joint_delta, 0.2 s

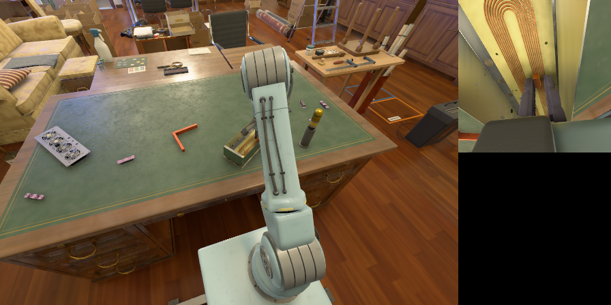R joints 4 44 -19 100 9 46 9, 568 -156 793, 0 0 -100, -82 -57 0, 13. Torso joints 430. Base. Camera 14 161 1413, 62 -20 -76, -30 -95 0

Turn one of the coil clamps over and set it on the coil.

R495489495496490518501500
